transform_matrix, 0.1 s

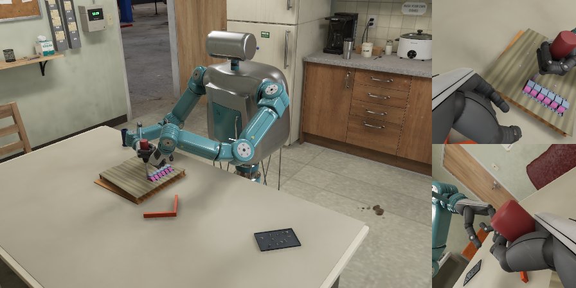R 481 -76 170, -49 87 -3, 87 49 -9, 0, tips 34 65 102, 20 38 67, 5 38 65. L 510 35 179, -66 -34 -68, -74 44 50, 14, tips 15 -26 124, 15 -68 125, 7 -44 74. Base. Camera 1224 1212 899, -58 -69 -43, -76 65 -3
right matrix: 0.063 0.868 -0.493 0.481 0.067 0.489 0.870 -0.076 0.996 -0.088 -0.027 0.170; gripper: 0.000; thumb: 0.034 0.065 0.102; index: 0.020 0.038 0.067; middle: 0.005 0.038 0.065
left matrix: -0.128 -0.744 -0.656 0.510 -0.833 0.439 -0.336 0.035 0.538 0.504 -0.676 0.179; gripper: 0.014; thumb: 0.015 -0.026 0.124; index: 0.015 -0.068 0.125; middle: 0.007 -0.044 0.074
base: 0.000 0.000 0.000

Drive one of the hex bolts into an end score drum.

right matrix: 0.067 0.866 -0.495 0.480 0.059 0.492 0.869 -0.077 0.996 -0.087 -0.018 0.170; thumb: 0.033 0.068 0.100; index: 0.021 0.047 0.057; middle: 0.006 0.046 0.058
left matrix: -0.127 -0.744 -0.656 0.510 -0.833 0.439 -0.336 0.035 0.538 0.504 -0.676 0.178; thumb: 0.015 -0.027 0.124; middle: 0.006 -0.044 0.074
